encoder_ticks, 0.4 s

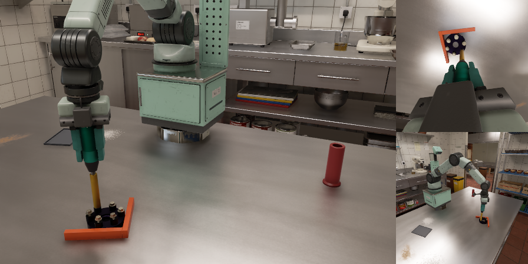R joints -5 52 8 81 -8 48 -18, 564 71 165, -1 0 -100, 56 -83 0, 33. Camera 1084 568 480, -84 -40 -36, -42 91 0
1987,2637,2138,2969,1952,2596,1843,33

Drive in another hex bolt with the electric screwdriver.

1984,2647,2135,2978,1949,2579,1847,0
